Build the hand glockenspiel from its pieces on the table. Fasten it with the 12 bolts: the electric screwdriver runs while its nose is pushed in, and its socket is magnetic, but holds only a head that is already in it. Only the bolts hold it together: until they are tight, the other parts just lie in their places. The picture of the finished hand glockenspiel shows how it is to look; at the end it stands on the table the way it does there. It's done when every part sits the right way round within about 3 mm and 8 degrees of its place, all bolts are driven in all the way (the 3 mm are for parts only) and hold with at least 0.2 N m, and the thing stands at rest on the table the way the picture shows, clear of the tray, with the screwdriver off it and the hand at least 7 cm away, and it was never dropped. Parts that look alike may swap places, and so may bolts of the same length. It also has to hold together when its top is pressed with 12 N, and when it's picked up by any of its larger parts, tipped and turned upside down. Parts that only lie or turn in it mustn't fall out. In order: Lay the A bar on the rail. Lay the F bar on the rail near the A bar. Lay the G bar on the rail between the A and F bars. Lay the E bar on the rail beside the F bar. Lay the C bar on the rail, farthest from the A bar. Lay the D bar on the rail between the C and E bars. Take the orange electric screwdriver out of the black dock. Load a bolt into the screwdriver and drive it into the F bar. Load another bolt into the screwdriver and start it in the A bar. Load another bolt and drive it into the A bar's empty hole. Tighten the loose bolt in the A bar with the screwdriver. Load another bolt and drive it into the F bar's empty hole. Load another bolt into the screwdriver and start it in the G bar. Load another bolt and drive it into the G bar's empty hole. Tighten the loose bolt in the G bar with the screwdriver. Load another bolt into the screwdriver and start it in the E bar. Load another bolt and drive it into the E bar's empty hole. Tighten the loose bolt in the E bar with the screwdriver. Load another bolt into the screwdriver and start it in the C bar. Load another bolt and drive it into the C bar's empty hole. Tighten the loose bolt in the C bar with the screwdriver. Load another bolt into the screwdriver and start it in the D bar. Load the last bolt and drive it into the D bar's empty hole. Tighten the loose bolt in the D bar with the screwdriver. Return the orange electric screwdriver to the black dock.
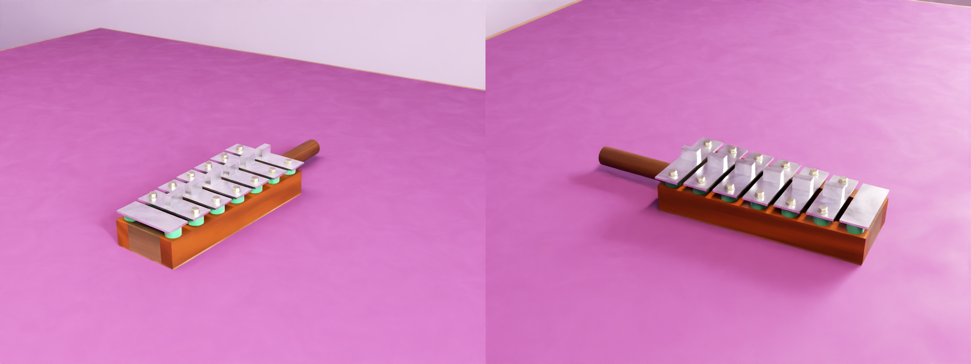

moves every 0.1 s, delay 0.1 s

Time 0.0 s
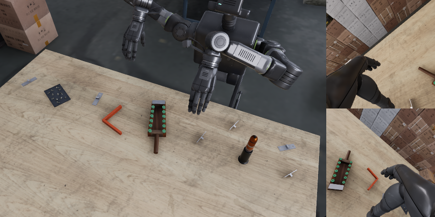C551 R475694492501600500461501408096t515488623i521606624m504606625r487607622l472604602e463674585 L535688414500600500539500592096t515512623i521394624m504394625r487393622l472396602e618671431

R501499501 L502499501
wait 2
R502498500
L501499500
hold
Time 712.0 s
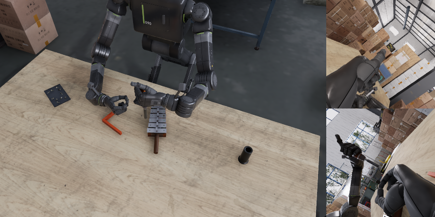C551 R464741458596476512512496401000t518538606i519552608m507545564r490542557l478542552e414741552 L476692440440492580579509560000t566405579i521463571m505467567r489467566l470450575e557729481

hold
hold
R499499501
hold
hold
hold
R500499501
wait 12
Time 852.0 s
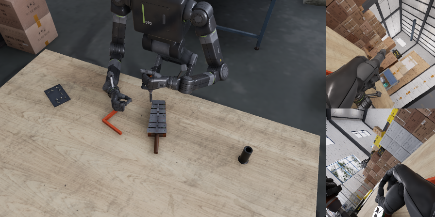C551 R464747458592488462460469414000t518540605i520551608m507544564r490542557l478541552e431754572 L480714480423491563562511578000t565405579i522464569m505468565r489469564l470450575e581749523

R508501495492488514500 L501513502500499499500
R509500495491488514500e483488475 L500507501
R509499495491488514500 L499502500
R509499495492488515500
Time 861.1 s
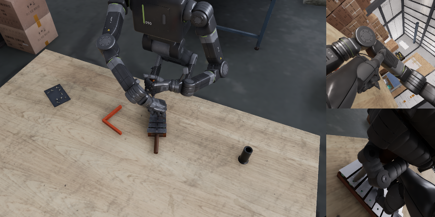C551 R498763454499600500597501522000t518540605i520551608m507544564r490542557l478541552e437700510 L480719480422491562561510579000t565405579i522464569m505468565r489469564l470450575e581750526

hold
L499500501
L499500501
hold
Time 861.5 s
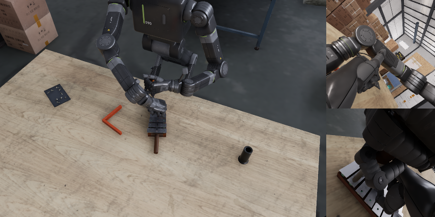C551 R498763454499600500597501522000t518540605i520551608m507544564r490542557l478541552e437700510 L480720480422491562561510579000t565405579i522464569m505468565r489469564l470450575e581750526

L499499500r500498496
L500498500
L500498501
L500498502m500498496
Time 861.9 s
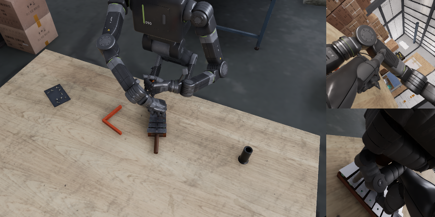C551 R498763454499600500597501522000t518540605i520551608m507544564r490542557l478541552e437700510 L480720480422491562561510579000t565405579i522464569m505468565r489469564l470450575e581750526

L499499503
hold
L498499502
L498499501
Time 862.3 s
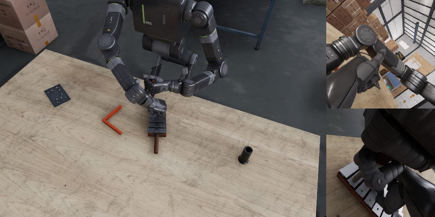C551 R498763454499600500597501522000t518540605i520551608m507544564r490542557l478541552e437700510 L480720480422491562561510579000t565405579i522464569m505468564r489469563l470450575e581750527

L499499500
L500499499
L501498500
hold
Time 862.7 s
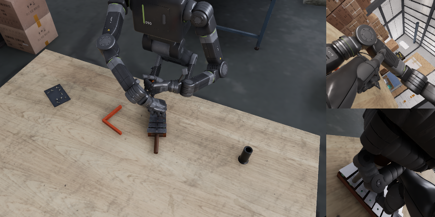C551 R498763454499600500597501522000t518540605i520551608m507544564r490542557l478541552e437700510 L480720480422491562561510579000t565405579i522464569m505468564r489469563l470450575e581750526

L500499502
L500500502
hold
hold
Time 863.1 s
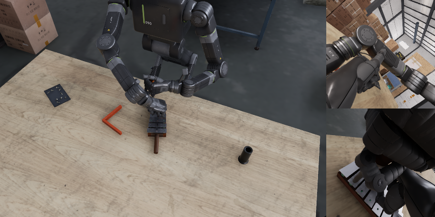C551 R498763454499600500597501522000t518540605i520551608m507544564r490542557l478541552e437700510 L480720480422491562561510579000t565405579i522464569m505468564r489469563l470450575e581750527

hold
hold
hold
hold
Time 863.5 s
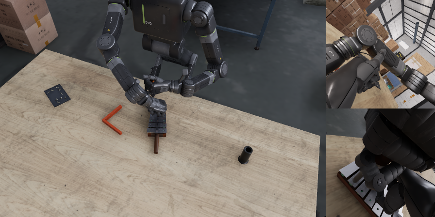C551 R498763454499600500597501522000t518540605i520551608m507544564r490542557l478541552e437700510 L480720480422491562561510579000t565405579i522464569m505468564r489469563l470450575e581750527

hold
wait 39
L499500501
L499501502
L499501502
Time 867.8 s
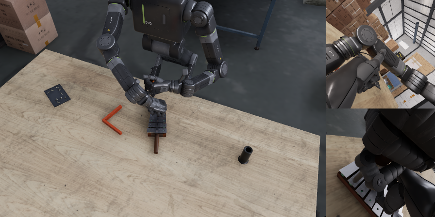C551 R498763454499600500597501522000t518540605i520551608m507544564r490542557l478541552e437700510 L480721480422491562561510579000t565405579i522464569m505468564r489469563l470450575e581750527

hold
L499500501
L499501501
hold
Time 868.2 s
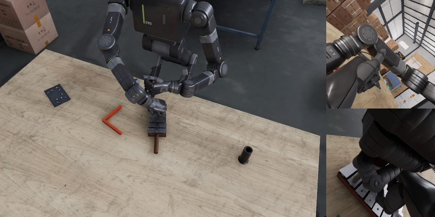C551 R498763454499600500597501522000t518540605i520551608m507544564r490542557l478541552e437700510 L480721480422491562561510579000t565405579i522464569m505468564r489469563l470450575e580750527

L500501500
L501501500
L501501501
hold
L499500501
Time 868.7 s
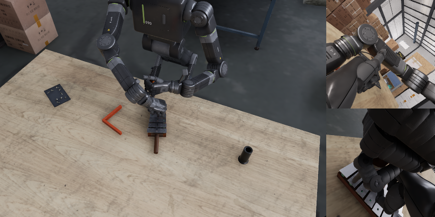C551 R498763454499600500597501522000t518540605i520551608m507544564r490542557l478541552e437700510 L480721480422491562561510579000t566405579i522464569m505468564r489469563l470450575e581750527

L498500500
L497501500
L498500500
L500500500
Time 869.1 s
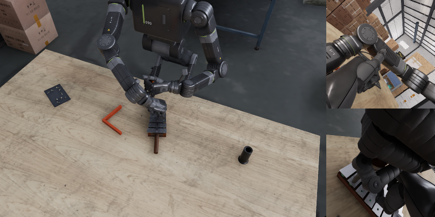C551 R498763454499600500597501522000t518540605i520551608m507544564r490542557l478541552e437700510 L479722480422492562561510579000t566405579i522464569m505468564r489469563l470450575e580750527

Lm500498496r499498496
hold
hold
L499500501
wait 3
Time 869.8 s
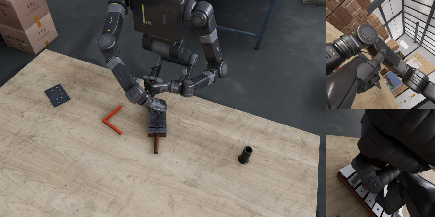C551 R498763454499600500597501522000t518540605i520551608m507544564r490542557l478541552e437700510 L479721480422492562561510579000t566405579i522464569m505468564r489469563l470450575e581750527

hold
hold
hold
hold
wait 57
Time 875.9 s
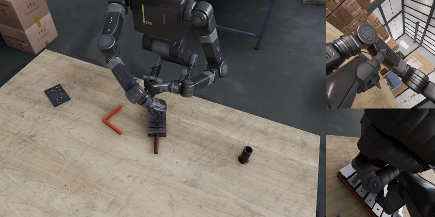C551 R498763454499600500597501522000t518540605i520551608m507544564r490542557l478541552e437700510 L479721480422492562561510579000t566405579i522464569m505468564r489469563l470450575e581750527

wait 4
L499501501
R499499500 L499502501
R499500500 L499504501
R499501500 L499506501
R499503500 L499506501
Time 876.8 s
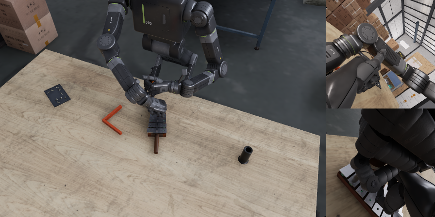C551 R498763454499600500597501522000t518540605i520551608m507544564r490542557l478541552e437701510 L479722480422492562561510579000t566405579i522464569m505468564r489469563l470450575e580750527

R499504500 L499506501
R499504500 L500505500
R499503500
hold
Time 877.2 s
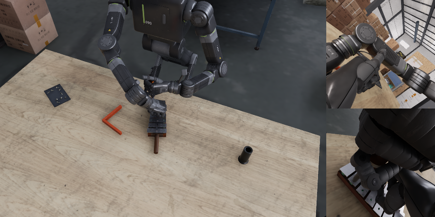C551 R498764454499600500597500522000t518540605i520551607m507544564r490542557l478541552e438701510 L479723481422493562561511579000t566405579i522464569m505468564r489469563l470450575e580750527

hold
L499505499
hold
L500505499
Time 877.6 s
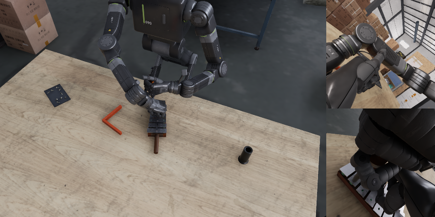C551 R498764454499600500597500522000t518540605i520551607m507544564r490542557l478541552e438701510 L479723481422493562561511579000t566405579i522464569m505468564r489469563l470450575e580751527

L500505499
L500506499
hold
hold
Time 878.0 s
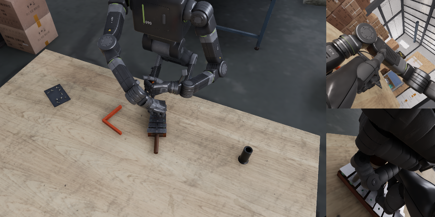C551 R498764454499600500597500522000t518540605i520551607m507544564r490542557l478541552e438701510 L479723481422493562561511579000t566406579i522464569m505468564r489469563l470450575e580751527

hold
hold
hold
hold
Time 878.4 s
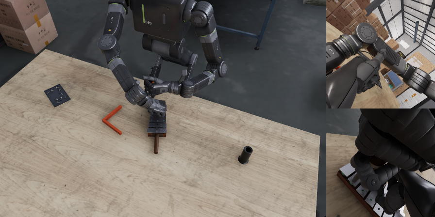C551 R498764454499600500597500522000t518540605i520551607m507544564r490542557l478541552e438701510 L479723481422493562561511579000t566406579i522464569m505468564r489469563l470450575e580751528

hold
L499505499
hold
hold
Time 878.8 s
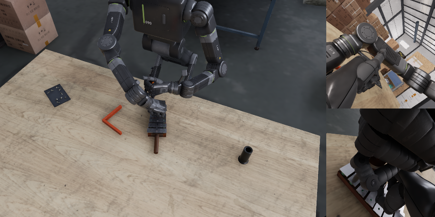C551 R498764454499600500597500522000t518540605i520551607m507544564r490542557l478541552e438701510 L479724481422493562561511579000t566406579i522464569m505468564r489469563l470450575e580751528

hold
hold
hold
hold
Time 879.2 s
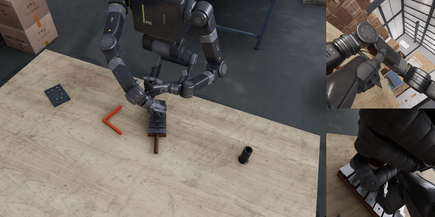C551 R498764454499600500597500522000t518540605i520551607m507544564r490542557l478541552e438701510 L479724481422493562561511579000t566406579i522464569m505468564r489469563l470450575e580751528

Li500500497
Lr500499495
hold
hold
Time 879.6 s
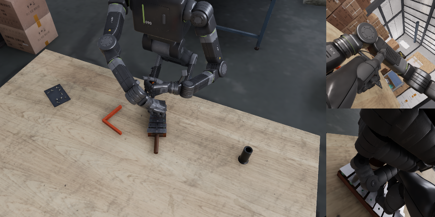C551 R498764454499600500597500522000t518540605i520551607m507544564r490542557l478541552e438701510 L479724481421493561561511579000t566406579i522464569m505468564r489470563l470450575e580751528

hold
hold
hold
hold
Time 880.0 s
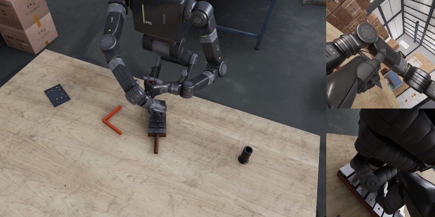C551 R498764454499600500597500522000t518540605i520551607m507544564r490542557l478541552e438701510 L479724481422493562561511579000t566406579i522464569m505468564r489470563l470450575e580751528

hold
L500502500
L500500500
L500495500
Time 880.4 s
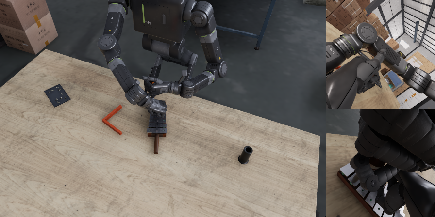C551 R498764454499600500597500522000t518540605i520551607m507544564r490542557l478541552e438701510 L480723481422493562561511579000t566406579i522464569m505468564r489470563l470450575e580751528

L500491500
L501488500
L503485500
L510489500
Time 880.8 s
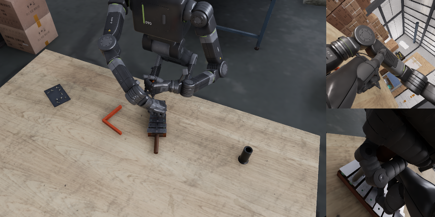C551 R498764454500600500597500522000t518540605i520551607m507544564r490542557l478541552e438701510 L480719480422491562561510579000t566406579i522464569m505468564r489470563l470450575e581750526

L517492499
L524495499
L526498500
L522501500
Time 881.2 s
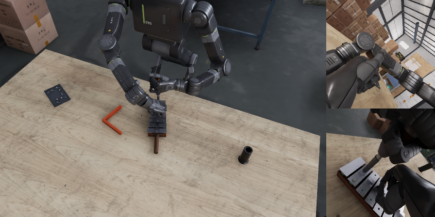C551 R498764454500600500597500522000t518540605i520551607m507544564r490542557l478541552e438701510 L489718480421491561560510579000t566406579i522464569m505468564r489470563l470450575e587748529

L516503501
L508504500m500498496
L503503500
hold
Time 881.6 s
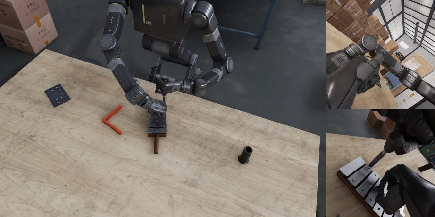C551 R498764454500600500597500522000t518540605i520551607m507544564r490542557l478541552e438701510 L494719479422491561561510579000t566406579i522464569m505468564r489470563l470450575e589747531

hold
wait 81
L499500501
L499501501
L498503501
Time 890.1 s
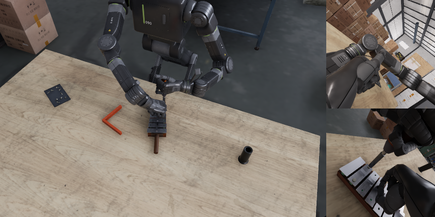C551 R498764454500600500597500522000t518540605i520551607m507544564r490542557l478541552e438701510 L494720480422491562561510579000t566406579i522464569m505468564r489470563l470450575e589747531

L498503500
L499503500
L500503500
L500503500
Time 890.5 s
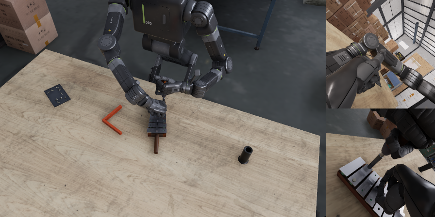C551 R498764454500600500597500522000t518540605i520551607m507544564r490542557l478541552e438701510 L494721479422491562561510579000t566406579i522464569m505468564r489470563l470450575e588748532

L499505501
L499506501
L499507501
L499507500
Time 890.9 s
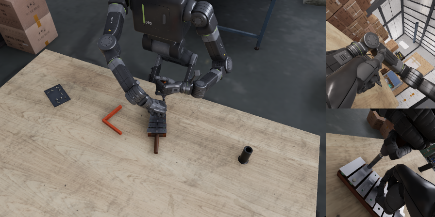C551 R498764454500600500597500522000t518540605i520551607m507544564r490542557l478541552e438701510 L493722480422492562561511579000t566406579i522464569m505468564r489470563l470450575e588748532

hold
R499499500 L499497500
L499496500
hold
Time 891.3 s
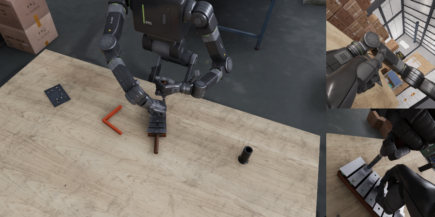C551 R498764454499600500597501522000t518540605i520551607m507544564r490542557l478541552e438701510 L493722480422492562561510579000t566406579i522464569m505469564r489470563l470450575e588748532

hold
hold
hold
hold
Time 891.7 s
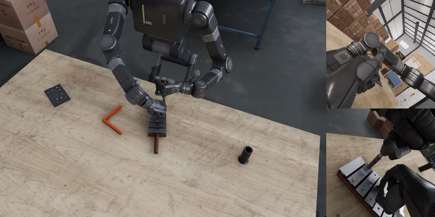C551 R498764454499600500597501522000t518540605i520551607m507544564r490542557l478541552e438701510 L493722480422492562561510579000t566406579i522464569m505469564r489470563l470450575e588748532

hold
hold
hold
L499500500
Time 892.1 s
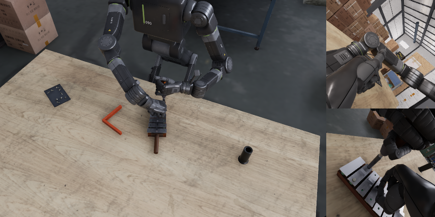C551 R498764454499600500597501522000t518540605i520551607m507544564r490542557l478541552e438701510 L493722480422492562561510579000t566406579i522464569m505469564r489470563l470450575e588748532

hold
hold
hold
hold
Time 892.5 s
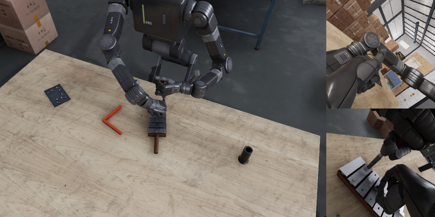C551 R498764454499600500597501522000t518540605i520551607m507544564r490542557l478541552e438701510 L493722479422492562561510579000t566406579i522464569m505469564r489470563l470450575e588748532

hold
hold
hold
hold
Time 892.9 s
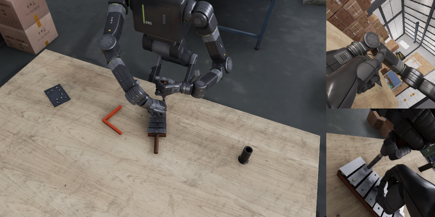C551 R498764454499600500597501522000t518540605i520551607m507544564r490542557l478541552e438701510 L493722479422492562561510579000t566406579i522464569m505469564r489470563l470450575e588748532

hold
hold
R500501501 L500499500
hold
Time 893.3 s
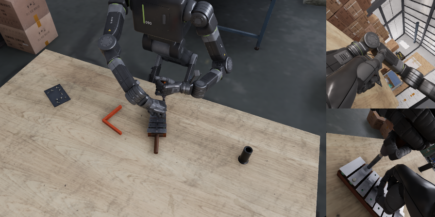C551 R498764454499600500597501522000t518540605i520551607m507544564r490542557l478541552e438701510 L493722479422492562561510579000t566406579i522464569m505469564r489470563l470450575e588748532

hold
hold
hold
hold
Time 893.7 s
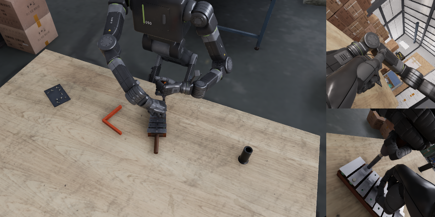C551 R498764454499600500597501522000t518540605i520551607m507544564r490542557l478541552e438701510 L493722479422491561561510579000t566406579i522464569m505469564r489470563l470450575e588748532

hold
hold
hold
hold
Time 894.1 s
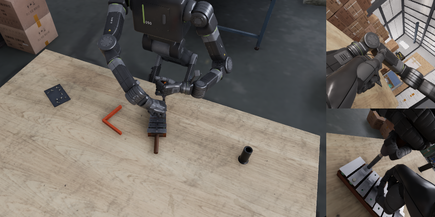C551 R498764454499600500597501522000t518540605i520551607m507544564r490542557l478541552e438701510 L493722479422491561561510579000t566406579i522464569m505469564r489470563l470450575e588748532

hold
L499499501
L499497501
L499495501
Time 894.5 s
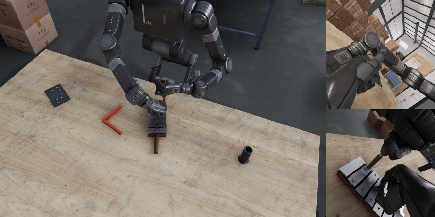C551 R498764454499600500597501522000t518540605i520551607m507544564r490542557l478541552e438701510 L493722479422491561561510579000t566406579i522464569m505469564r489470563l470450575e588748532

L499492501
L499492501
L500495501
L500497501
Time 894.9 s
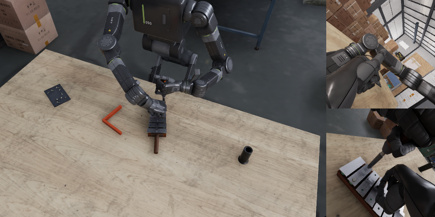C551 R498764454499600500597501522000t518540605i520551607m507544564r490542557l478541552e438701510 L493720479422491562561510579000t566406579i521464569m505469564r489470563l470450574e588748531

hold
hold
hold
hold
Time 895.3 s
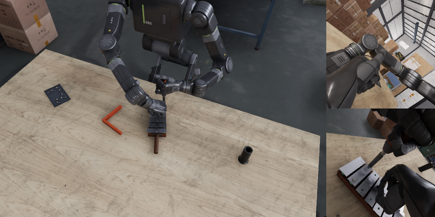C551 R498764454499600500597500522000t518540605i520551607m507544564r490542557l478541552e438701510 L494720479422491562561510579000t566406579i521464569m505469564r489470563l470450574e588747531

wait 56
R499501501
hold
hold
hold
hold
hold
hold
hold
hold
hold
hold
hold
hold
hold
hold
hold
hold
hold
hold
hold
hold
hold
hold
hold
hold
hold
hold
L499500501
R499502501 L500501501
L500502500
L499502500
L499502500
